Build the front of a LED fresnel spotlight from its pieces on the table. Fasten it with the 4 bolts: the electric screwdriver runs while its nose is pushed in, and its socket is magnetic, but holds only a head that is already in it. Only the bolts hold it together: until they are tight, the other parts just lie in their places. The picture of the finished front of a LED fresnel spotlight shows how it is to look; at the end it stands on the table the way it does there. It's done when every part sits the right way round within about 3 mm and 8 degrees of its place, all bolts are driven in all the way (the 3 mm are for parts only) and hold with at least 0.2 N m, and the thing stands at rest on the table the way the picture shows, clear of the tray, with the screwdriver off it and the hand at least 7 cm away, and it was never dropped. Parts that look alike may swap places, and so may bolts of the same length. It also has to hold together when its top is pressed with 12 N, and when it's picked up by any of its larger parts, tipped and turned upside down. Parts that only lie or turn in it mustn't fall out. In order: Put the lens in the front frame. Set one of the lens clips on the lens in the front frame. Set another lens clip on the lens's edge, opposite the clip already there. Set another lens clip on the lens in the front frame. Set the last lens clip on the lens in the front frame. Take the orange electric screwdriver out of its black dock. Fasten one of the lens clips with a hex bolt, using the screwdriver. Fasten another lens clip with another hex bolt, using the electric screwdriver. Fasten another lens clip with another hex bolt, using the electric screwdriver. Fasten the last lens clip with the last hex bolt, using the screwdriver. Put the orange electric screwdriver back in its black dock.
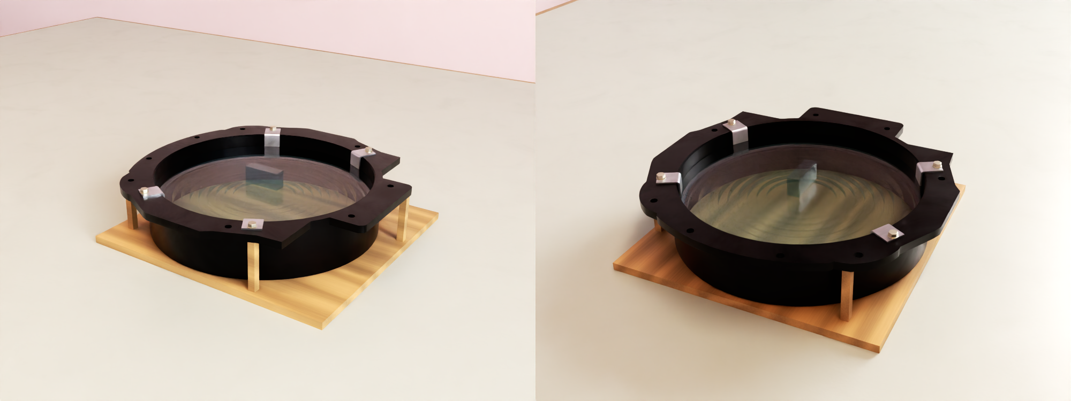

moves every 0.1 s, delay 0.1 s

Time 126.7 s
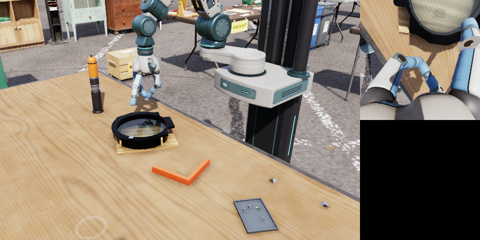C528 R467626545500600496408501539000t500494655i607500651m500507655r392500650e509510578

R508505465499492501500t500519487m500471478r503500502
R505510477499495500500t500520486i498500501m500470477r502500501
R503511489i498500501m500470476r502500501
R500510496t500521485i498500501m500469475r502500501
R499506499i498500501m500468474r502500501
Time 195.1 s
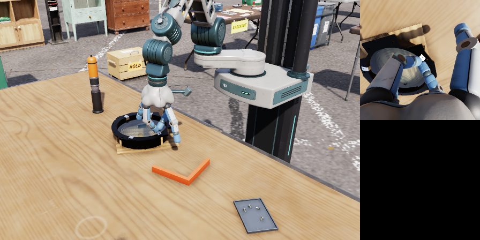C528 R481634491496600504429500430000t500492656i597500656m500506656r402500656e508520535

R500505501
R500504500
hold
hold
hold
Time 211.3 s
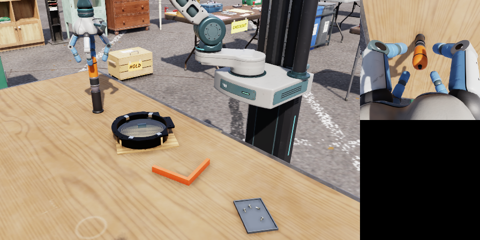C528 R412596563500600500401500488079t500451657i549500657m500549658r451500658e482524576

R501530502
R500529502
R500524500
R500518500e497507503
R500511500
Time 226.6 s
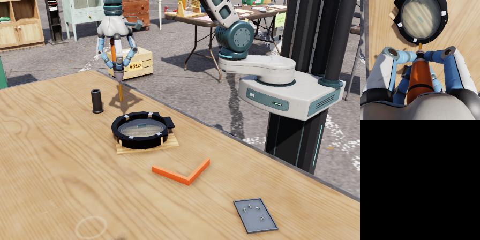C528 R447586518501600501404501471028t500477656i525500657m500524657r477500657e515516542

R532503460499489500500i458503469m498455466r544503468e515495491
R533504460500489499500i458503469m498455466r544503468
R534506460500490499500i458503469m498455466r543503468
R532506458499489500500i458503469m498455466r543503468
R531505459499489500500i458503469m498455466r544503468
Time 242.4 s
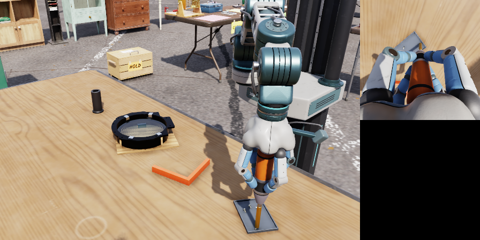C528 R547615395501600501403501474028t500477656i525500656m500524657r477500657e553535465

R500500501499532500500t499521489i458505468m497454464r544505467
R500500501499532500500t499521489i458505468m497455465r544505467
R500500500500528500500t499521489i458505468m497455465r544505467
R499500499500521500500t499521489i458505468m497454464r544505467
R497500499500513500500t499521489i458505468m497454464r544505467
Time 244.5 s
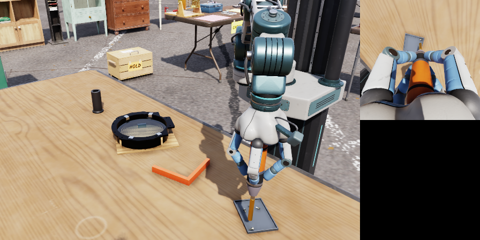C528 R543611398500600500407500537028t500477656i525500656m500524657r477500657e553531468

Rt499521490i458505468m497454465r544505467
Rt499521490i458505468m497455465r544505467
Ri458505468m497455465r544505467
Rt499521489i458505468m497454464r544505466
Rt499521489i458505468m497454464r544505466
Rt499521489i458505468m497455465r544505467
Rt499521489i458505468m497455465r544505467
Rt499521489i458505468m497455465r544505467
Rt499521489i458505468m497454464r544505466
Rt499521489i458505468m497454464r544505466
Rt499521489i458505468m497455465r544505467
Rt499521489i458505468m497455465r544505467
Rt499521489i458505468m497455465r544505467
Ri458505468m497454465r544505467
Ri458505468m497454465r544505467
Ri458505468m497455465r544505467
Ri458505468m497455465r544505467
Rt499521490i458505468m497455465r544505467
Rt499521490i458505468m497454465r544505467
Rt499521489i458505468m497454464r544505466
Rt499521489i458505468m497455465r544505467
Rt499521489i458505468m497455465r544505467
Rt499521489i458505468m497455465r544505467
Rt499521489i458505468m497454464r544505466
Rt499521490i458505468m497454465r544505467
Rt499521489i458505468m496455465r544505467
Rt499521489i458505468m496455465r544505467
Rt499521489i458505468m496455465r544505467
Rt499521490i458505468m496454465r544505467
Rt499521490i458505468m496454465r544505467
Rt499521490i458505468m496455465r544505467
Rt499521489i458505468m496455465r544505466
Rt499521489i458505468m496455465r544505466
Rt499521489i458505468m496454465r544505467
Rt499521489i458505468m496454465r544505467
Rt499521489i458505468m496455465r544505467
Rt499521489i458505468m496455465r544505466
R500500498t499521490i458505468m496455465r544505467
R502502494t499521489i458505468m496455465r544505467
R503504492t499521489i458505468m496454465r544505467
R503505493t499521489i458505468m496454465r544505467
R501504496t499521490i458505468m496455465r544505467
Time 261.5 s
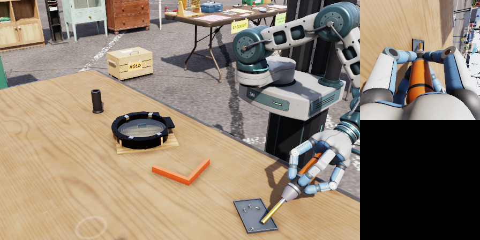C528 R577630413429555456430452554028t500477657i525500656m500523657r477500657e608544478

R497500499495504497500t499521489i459506469m495455465r544506467
R494501498492506495500t499521489i459506470m495455466r543506468
R493501498490508494500t499521489i459506470m495455466r543506468
R493500498489509493500t499521490i459506470m495455466r544506468
R493500497489508493500t499521489i459506469m495455465r544506467
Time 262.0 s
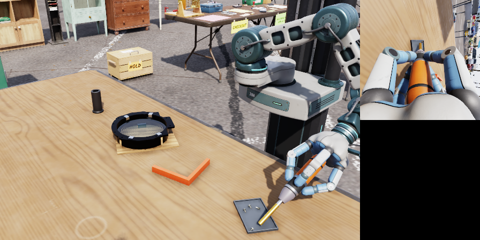C528 R574631412428555457433463564028t500477657i525500656m500523657r477500657e606545478

R494500497490507494500t499521490i459506470m495455466r544506468
R495501498492506496500t499521489i460506470m495455466r543506468
R497501498494505497500t499521489i460506470m495455466r543506468
R497500498496503497500t499521489i460506470m495455466r544506467
R498500499497501498500t499521489i460506470m495455466r544506467
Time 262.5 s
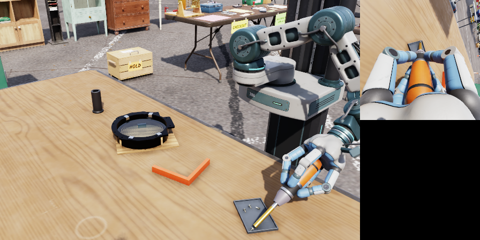C528 R572632411428555457439480576028t500477657i525500656m500523657r477500657e604547477

Rt499521489i460506470m495455466r544506467
R501499501500500500500t499521489i460506470m495455466r544506467
Rt499521489i460506470m495455466r544506468
Rt499521489i460506470m495455466r544506467
Rt499521489i460506470m495455466r544506468
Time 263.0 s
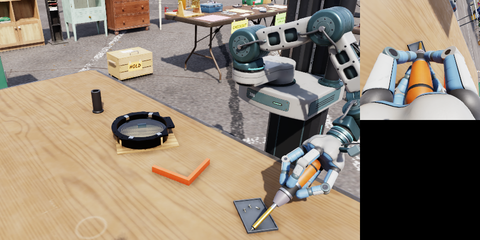C528 R571632411428555456440484578028t500477657i525500656m500523657r477500657e603547477

R500499500t499521489i460506470m495455466r544506468
R500500499t499521489i460506470m495455466r544506467
R499500499t499521489i460506470m495455466r544506467
R498500499t499521489i460506470m495455466r544506467
Rt499521489i460506470m495455466r544506467
R498500499t499521489i460506470m495455466r544506467
R498500499t499521489i460506470m495455466r544506467
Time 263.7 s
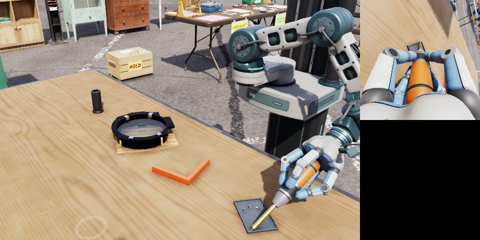C528 R571632410428554456440484578028t500477657i525500656m500523657r477500657e603547477

Rt499521489i460506470m495455466r544506467
R499500500t499521489i460506470m495455466r544506467
R499501499t499521489i460506470m495455466r544506467
Rt499521489i460506470m495455466r544506467
R499501499t499521489i460506470m495456466r544506466
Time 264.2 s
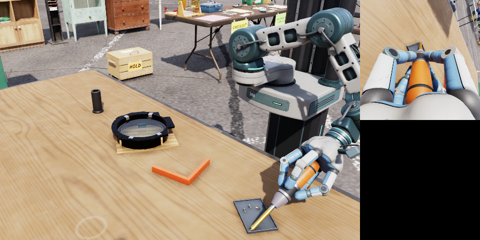C528 R570632409428554456440484578028t500477657i525500656m500523657r477500657e603548477

Rt499521489i460506470m495456466r544506466
R498501499t499521489i460506470m495456467r544506467
R498500499t499521489i460506470m495456467r544506467
R498500499t499521489i460506470m495456467r544506467
Rt499521489i460506470m495456467r544506467
Rt499521489i460506470m495456467r544506467
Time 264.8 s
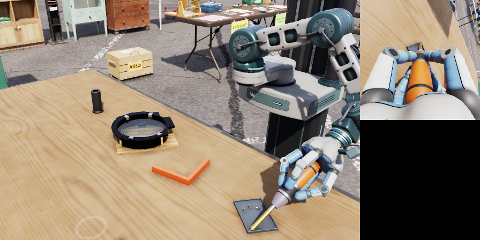C528 R570632409428554456440484578028t500477657i525500656m500523657r477500657e603548476

Rt499521489i460506470m495456466r544506467
Rt499521489i460506470m495456466r544506467
Rt499521489i460506470m495456467r544506467
R498499499t499521489i460506470m495456467r544506467
R498498499t499521489i460506470m495456467r544506467
R499498500t499521489i460506471m495456467r543506468
R501499501502499501500t499521489i460506470m495456466r543506468
R501499502509493505500t499521489i460506471m495455466r544506468
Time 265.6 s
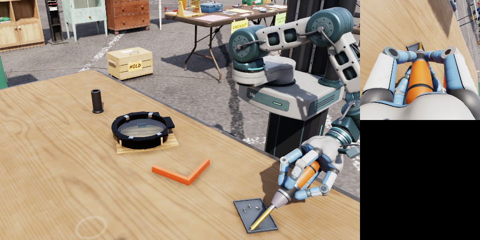C528 R570632409428555456440484578028t500477657i525500656m500523657r477500657e603547476

R501499501515489508500t499521489i460506471m495455466r544506467
R500500500511492506500t499521489i460506471m495455466r544506467
R499502500t499521489i460506471m495455466r544506467
R499502500t499521489i460506471m495456467r544506467
R498502499t499521489i460506471m495456467r544506467
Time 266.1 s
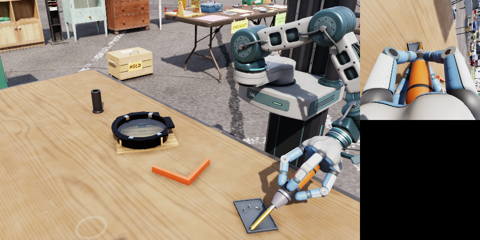C528 R570632409428554457434467567028t500477657i525500656m500523657r477500657e604547476

R498501499t499521489i460506471m495456467r544506467
R497500499t499521489i460506471m495456467r544506467
Rt499521489i460506471m495456467r544506467
Rt499521489i460506471m495456467r544506468
Rt499521489i460506471m495456467r544506468
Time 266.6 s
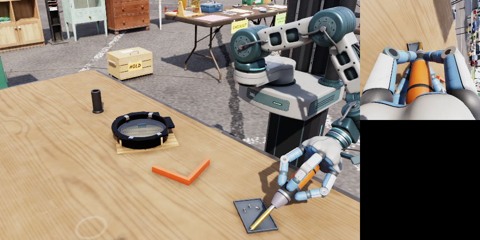C528 R570632409428554456434467567028t500477657i525500656m500523657r477500657e604547475

Rt499521489i460506471m495456466r544506467
Rt499521489i460506471m495456466r544506467
Rt499521489i460506471m495456467r544506468
R498499499t499521489i460506471m495456467r543506468
R498498499t499521489i460506471m495456467r544506468
R499498500t499521489i460506471m495456466r543506468
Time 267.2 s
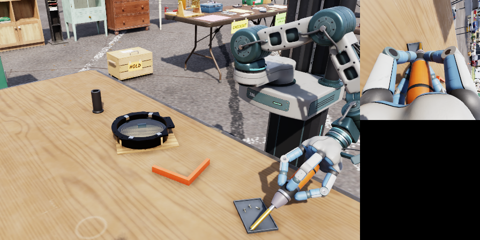C528 R570632409428554457434467567028t500477657i525500656m500523657r477500657e604547475

R501498501t499521489i460506471m495455466r543506468
R501498501506495503500t499521489i460506471m495455466r544506468
R502498501514489508500t499521489i460506471m495455466r544506467
R501500500512490508500t499521489i460506471m495455466r544506468
R499501500t499521489i460506471m495455466r543506468
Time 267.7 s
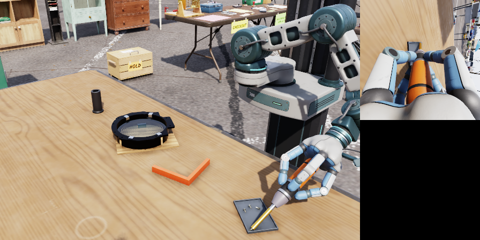C528 R570632410429555457431457558028t500477657i525500656m500523657r477500657e604545475

R498501500t499521489i460506471m495456466r543506468
R498501499t499521489i460506471m495456467r543506468
Rt499521489i460506471m495456467r544506468
R497500498t499521489i460506471m495456467r544506468
Rt499521489i460506471m495456467r543506468
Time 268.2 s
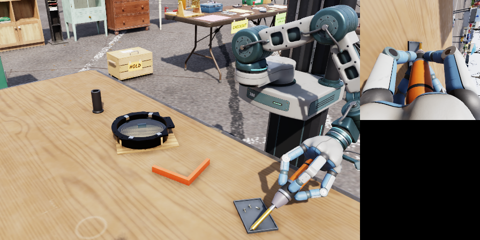C528 R570632410428554456431452554028t500477657i525500656m500523657r477500657e604546475

Rt499521489i460506471m495456466r543506469
Rt499521489i460506472m495456467r543506469
Rt499521489i460506471m495456467r543506468
Rt499521489i460506472m495456467r543506468
Rt499521489i460506471m495456466r543506468
R498499499t499521489i460506471m495456466r543506468
R497498499t499521489i461506472m495456467r543506469
R498498499t499521489i461506472m495456467r543506469
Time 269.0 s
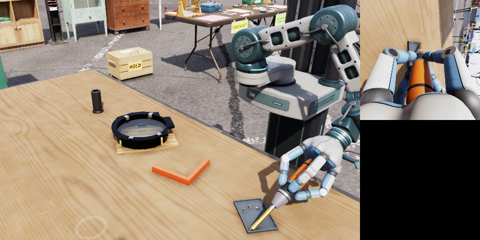C528 R570632409428554456431452554028t500477657i525500656m500523657r477500657e604545475

R501499500t499521489i461506472m495456467r543506469
R502499501505497502500t499521489i461506472m495455466r543506468
R502499501513490507500t499521489i461506472m495455466r544506468
R501499501513489508500t499521489i461506472m495455466r544506467
R499500501506494505500t499521489i461506472m495455466r544506467
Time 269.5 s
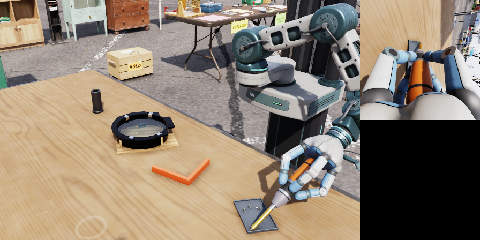C528 R570632410429555457430444544028t500477657i525500656m500523657r477500657e604544475

R499501500t499521489i461506472m495455466r544506468
R498501499500500500500t499521489i461506472m495456467r543506469
R497501499t499521489i461506472m494456467r543506468
R497501499t499521489i461506472m494456467r543506468
R497500499t499521489i461506472m494456467r544506468
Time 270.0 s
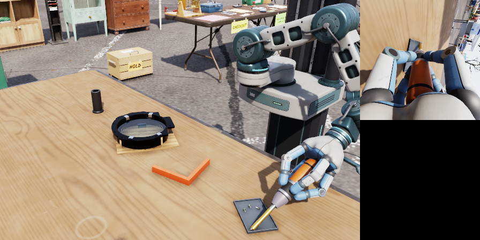C528 R570632410428554456431438537028t500477657i525500656m500523657r477500657e605545474

Rt499521489i461506472m494456467r544506468
Rt499521489i461506472m494456467r543506469
Rt499521489i461506472m494455466r543506469
Rt499521489i461506472m494455466r543506468
Rt499521489i461506472m494456467r543506468
Rt499521489i461506472m494456467r543506468
R497499499t499521489i461506472m494456467r543506468
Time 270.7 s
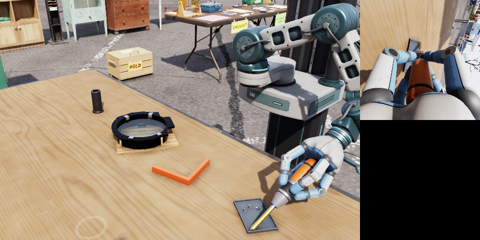C528 R570632410428554456430438537028t500477657i525500656m500523657r477500657e605544474

R498498499t499521489i461506472m494456466r543506468
R499498500t499521489i461506472m494455466r543506468
R501499502502498501500t499521489i461506472m494455466r543506468
R502499502510493506500t499521489i461506472m494455466r544506468
R502499501514489509500t499522489i461506472m494455466r544506467
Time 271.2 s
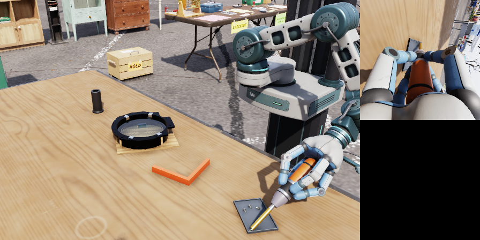C528 R570632410429555456431436533028t500476657i525500656m500523657r477500657e604544474

R501500500509493506500t499522489i461506472m494455466r544506467
R499501500t499522488i461506472m494455466r544506467
R498501499t499522488i461506472m494455466r544506467
Rt499522488i461506472m494456466r544506467
R498500499t499521489i461506472m494456468r544506468
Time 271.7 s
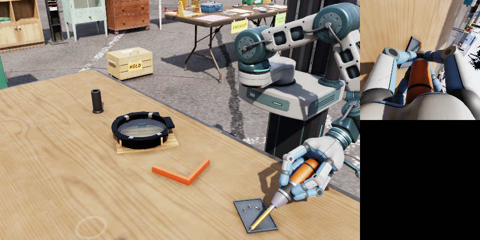C528 R570632410428554456434428520028t500477657i525500656m500523657r477500657e606544473

Rt499521489i461506472m494456467r543506468
Rt499522489i461506472m494456467r543506468
Rt499522488i461506472m494455466r544506467
Rt499522488i461506472m494456466r544506467
Rt499522489i461506472m494456467r544506468
Rt499522488i461506472m494456467r543506468
Rt499522489i461506473m494456467r543506468
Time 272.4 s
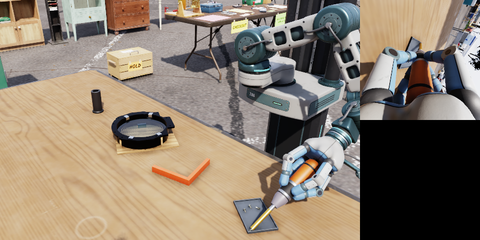C528 R570632410428554456434428520028t500477657i525500656m500523657r477500657e606544473

R498499499t499522488i461506472m494456466r544506467
R498497499t499522488i461506472m494456466r544506467
R499497500t499522488i461506472m494456466r543506468
R501498501501499500500t499522489i461506473m494455466r543506469
R502499502504497502500t499522488i461506472m494455465r544506467
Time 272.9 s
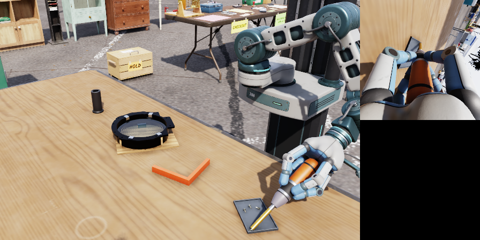C528 R570631409428555457433428520028t500477657i525500656m500523657r477500657e605543473

R503499502507494504500t499522489i461506473m494455466r544506467
R501500501506495504500t499522488i461506472m494455466r544506467
R499501500t499522488i461506472m494455466r544506467
R498501499500500500500t499522488i461506472m494455466r544506467
R499501499t499522488i461506472m494456467r544506467
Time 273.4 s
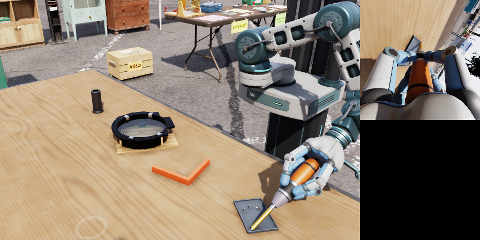C528 R570632410428554456436424510028t500477657i525500656m500523657r477500657e606543473

R499500499t499522488i461506472m494456467r544506467
R498499499t499522488i461506472m494456467r544506467
Rt499522489i461506473m494456467r543506468
Rt499522488i461506472m494456466r543506468
Rt499522488i461506472m494455466r544506467
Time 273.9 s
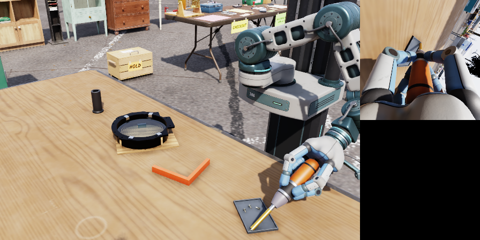C528 R570632409428554456436424510028t500477657i525500656m500523657r477500657e606543473

Rt499522488i461506472m494456466r544506467
Rt499522489i461506473m494456467r544506468
Rt499522489i461506473m494456467r543506468
R499499499t499522489i461506473m494456467r543506468
R498497499t499522488i461506472m494455466r544506467
R499497500t499522489i461506473m494455466r544506468
R501498501t499522488i461506472m494455465r543506468
R503499502494504497500t499522488i461506473m494455466r544506468
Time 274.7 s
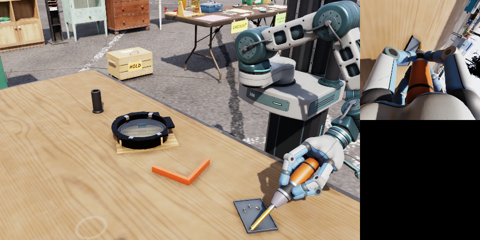C528 R569631409429555457436424510028t500476657i525500656m500523657r477500657e605543473

R503499502486510492500t499522489i461506473m494456467r544506467
R501500501487510492500t499522489i461506473m494456467r544506467
R499501501494505496500t499522488i461506473m494455466r544506467
R499501500t499522488i461506473m494455466r544506467
R499501499t499522488i461506473m494456467r544506467
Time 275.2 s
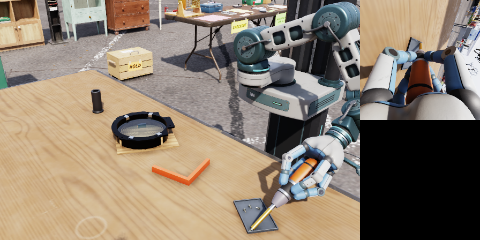C528 R570632410428555457431433529028t500476657i525500656m500523657r477500657e605544474

Rt499522488i461506473m494456467r544506467
R498500499t499522489i461506473m494456468r544506467
Rt499522488i461506473m494456467r544506467
Rt499522488i461506473m494456467r544506468
Rt499522488i461506473m494456467r543506468
Rt499522488i461506473m494456467r544506467
Rt499522488i461506473m494456467r544506467
Rt499522488i461506473m494456467r544506467
Rt499522488i462506473m494456467r544506468
R498498499t499522488i462506473m494456467r544506468
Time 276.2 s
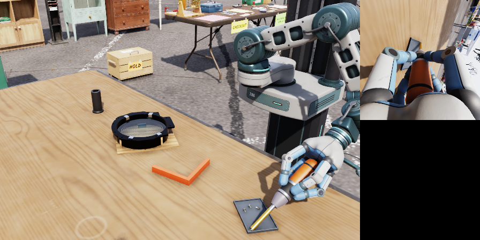C528 R570632410428554456432433529028t500477657i525500656m500523657r477500657e605544474

R499497500t499522488i462506473m494456467r544506467
R501498501t499522488i462506473m494456466r543506468
R502498502497502498500t499522488i462506473m494455465r544506467
R503499502489508494500t499522488i462506473m494455466r544506467
R502499501485511492500t499522488i462506473m494456466r544506467
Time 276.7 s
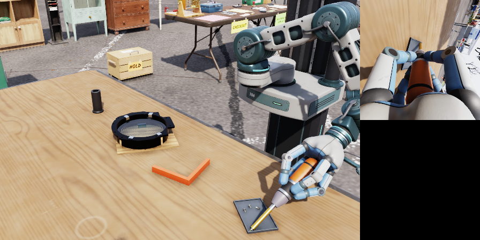C528 R570631410429555457431436533028t500476657i525500656m500523657r477500657e605543474

R500501500491507495500t499522488i462506473m494456467r544506467
R499502499497502498500t499522488i462506473m494456466r544506467
R498502499t499522488i462506473m494455466r544506467
Rt499522488i462506473m494456467r544506467
R498500499t499522488i462506473m494457468r544506467
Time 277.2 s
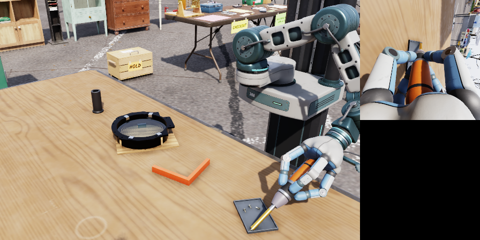C528 R570632410428554456430445546028t500476657i525500656m500523657r477500657e605545474

Rt499522488i462506473m494457468r544506467
Rt499522488i462506473m494456467r544506467
Rt499522488i462506473m494456466r544506467
Rt499522488i462506473m494456467r544506467
Rt499522488i462506473m494456467r544506467
Rt499522488i462506473m494456467r544506467
Rt499522488i462506473m494456467r544506467
R498498499t499522488i462506473m494456467r544506467
R499497500t499522488i462506473m494456467r544506467
R500497501t499522488i462506473m494456466r543506468
